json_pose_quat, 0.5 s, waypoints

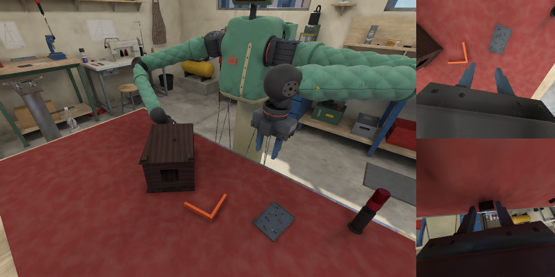R 470 -278 783, -60 -23 -77, 35 -94 0, 44. L 678 447 1082, 0 0 -100, 10 100 0, 44. Base. Camera 1141 603 1434, -63 -53 -56, -65 76 1
{"right": {"position": [0.470, -0.278, 0.783], "rotation": [0.062, 0.924, 0.168, -0.337], "gripper": 0.044}, "left": {"position": [0.678, 0.447, 1.082], "rotation": [0.001, -0.048, -0.999, 0.000], "gripper": 0.044}, "base": [0.000, 0.000, 0.000]}

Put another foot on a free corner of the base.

{"right": {"position": [0.470, -0.277, 0.778], "rotation": [0.063, 0.924, 0.169, -0.337], "gripper": 0.004}, "left": {"position": [0.678, 0.447, 1.083]}}
